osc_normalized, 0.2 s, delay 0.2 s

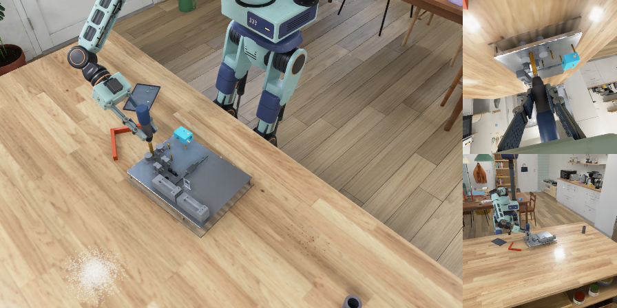R 624 136 916, -9 87 -49, -99 -11 -1, 29. Base. Camera 1016 913 1765, -45 -48 -75, -72 69 0

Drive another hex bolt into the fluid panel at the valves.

[-0.003, 0.007, 0.105, -0.004, 0.002, 0.000, 1.00, 0.000, 0.000, 0.000]
